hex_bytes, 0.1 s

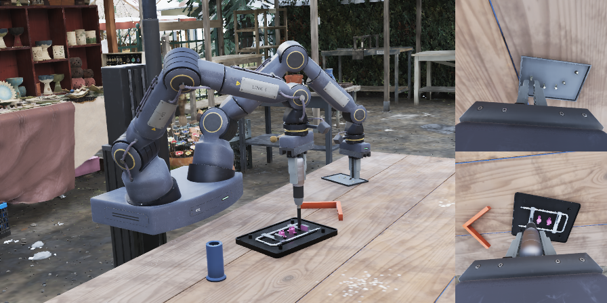R 169 421 1573, 0 100 -1, -58 -1 -81, 35. L 425 555 2065, -1 100 0, -55 0 84, 9. Base. Camera 583, -1 21 98, 100 6 0

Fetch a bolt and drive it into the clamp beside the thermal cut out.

800800800800800800FFF800800800800800800E96800800800
